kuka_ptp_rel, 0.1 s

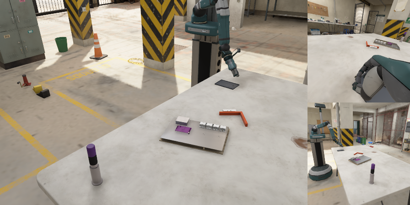R joints -57 61 105 -33 45, 358 522 63, -20 48 -85, 93 38 0, 0, tips 18 39 106, 19 52 108, 7 44 69. Torso joints 716. Base. Camera 2047 1206 815, -66 -58 -48, -65 76 -4

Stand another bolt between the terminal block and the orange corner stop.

PTP_REL {A1 -0.16, A2 -0.08, A3 0.15, A4 -0.10, A5 0.09}
SET_base({forward 31.0, left 0.2, turn_left 0.97})
